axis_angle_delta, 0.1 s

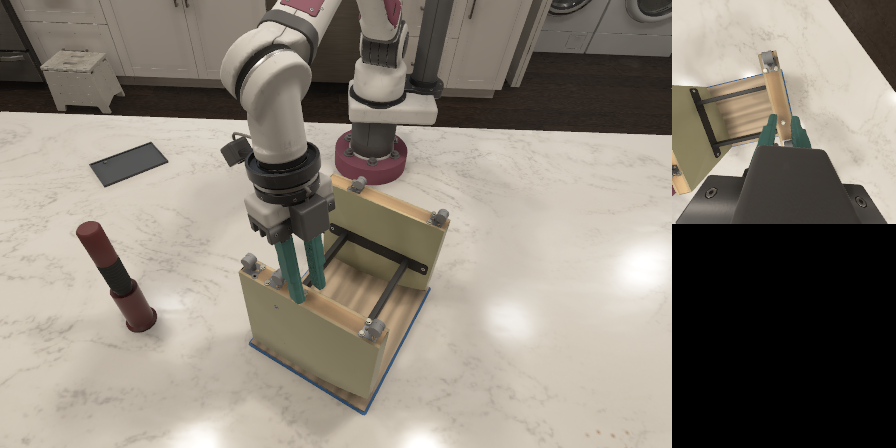R 515 -119 212, 14 13 -98, 66 -75 0, 20. Camera 796 -96 610, -69 2 -72, -1 100 4

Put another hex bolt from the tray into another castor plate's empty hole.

position: 0.0 0.0 -0.6; rotation: -0.76 -0.65 0.01 0.1
